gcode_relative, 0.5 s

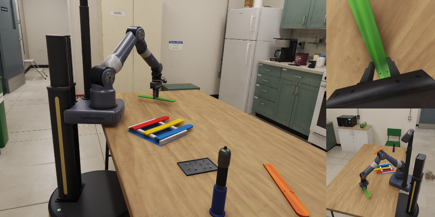R 371 431 42, 0 -1 -100, -45 -90 1, 37. Base. Camera 345 -1366 522, 5 95 -30, 100 -4 4

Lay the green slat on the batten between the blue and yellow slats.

G91 G1 X10.2 Y-72.3 Z26.7 A0.1 B-0.1 C-13.9 S29.3
